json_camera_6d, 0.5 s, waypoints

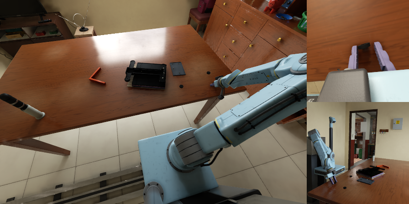R 411 -119 798, -13 1 99, 97 -20 13, 36. Base. Camera 625, 0 -54 -84
{"arm": {"position": [0.411, -0.119, 0.798], "rotation": [-0.196, -0.980, -0.019, 0.972, -0.197, 0.131], "gripper": 0.036}, "base": [0.000, 0.000, 0.000]}

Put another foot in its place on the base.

{"arm": {"position": [0.406, -0.132, 0.803], "rotation": [-0.279, -0.829, 0.484, 0.960, -0.235, 0.151], "gripper": 0.036}, "base": [0.000, 0.000, 0.000]}
